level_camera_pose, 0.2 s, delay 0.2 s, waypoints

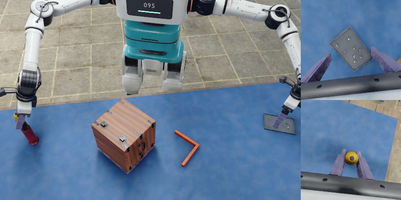R -554 936 631, -43 89 -14, -30 0 95, 30. L 638 1033 734, -1 100 0, 67 0 74, 120. Base. Camera 1091, 0 78 63, 100 -1 0
R361734408457589486470500595030 L660758433499600500567500574120 B500500500

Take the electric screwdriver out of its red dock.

R362734408457589486470500595000 L660758433499600500567501574120
